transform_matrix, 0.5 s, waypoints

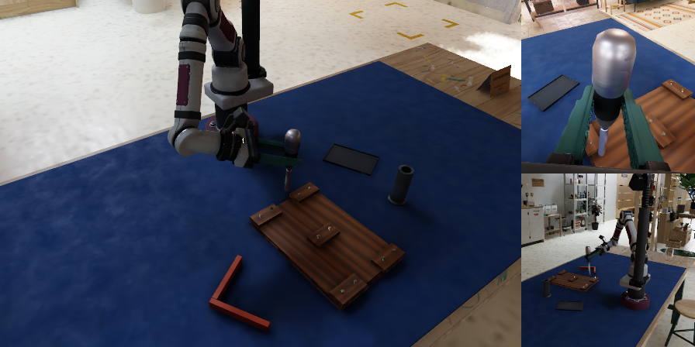R 388 -61 201, 35 88 -32, 89 -43 -19, 29. Camera 923 -510 741, -63 42 -65, 55 83 1
matrix: 0.300 0.886 0.354 0.388 0.221 -0.425 0.878 -0.061 0.928 -0.186 -0.323 0.201; gripper: 0.029

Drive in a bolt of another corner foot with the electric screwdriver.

matrix: 0.170 0.866 0.470 0.370 0.281 -0.500 0.819 -0.091 0.945 -0.007 -0.328 0.192; gripper: 0.000
